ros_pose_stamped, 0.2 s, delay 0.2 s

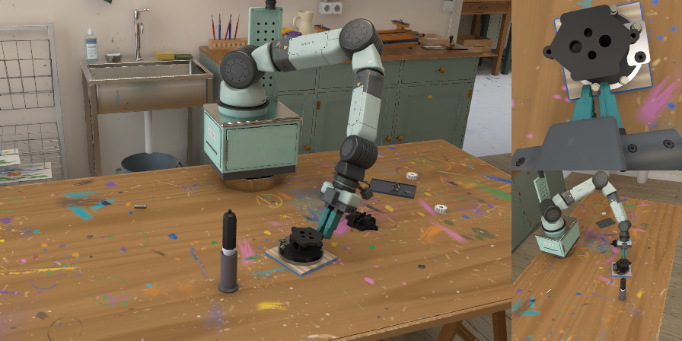R 481 27 56, 13 -42 -90, -94 -33 2, 11. Camera 1626 -619 775, -86 34 -39, 35 94 4
pose: {position: {x: 0.4811, y: 0.0270, z: 0.0561}, orientation: {x: 0.797, y: -0.560, z: 0.176, w: 0.138}}
gripper: {position: 0.0107}

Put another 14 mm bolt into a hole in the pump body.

pose: {position: {x: 0.4809, y: 0.0265, z: 0.0528}, orientation: {x: 0.797, y: -0.561, z: 0.176, w: 0.137}}
gripper: {position: 0.0000}
